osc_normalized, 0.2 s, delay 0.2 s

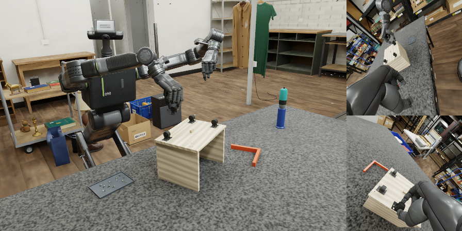R 671 18 252, 0 0 -100, 93 37 0, 8, tips 16 30 124, 16 61 125, 6 45 63, -10 43 56, -22 42 51. L 477 369 285, 0 0 -100, -50 87 0, 22, tips 15 -21 124, 15 -72 126, 7 -44 74, -10 -40 66, -22 -39 59. Base. Camera 1512 -561 600, -77 53 -35, 58 82 -4

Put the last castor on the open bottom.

[0.017, -0.007, -0.011, 0.000, 0.000, 0.000, 1.00, 0.000, 0.000, 0.000, 0.000, 0.000, 0.000, 0.000, 0.000, 0.000, 0.000, 0.000, 0.000, 0.000, 0.000, 0.000, 0.017, -0.007, -0.005, 0.000, 0.000, 0.000, 0.55, 0.000, 0.000, 0.000, 0.000, 0.000, 0.000, 0.000, 0.000, 0.000, 0.000, 0.000, 0.000, 0.000, 0.000, 0.000, 0.244, -0.092, -0.005]
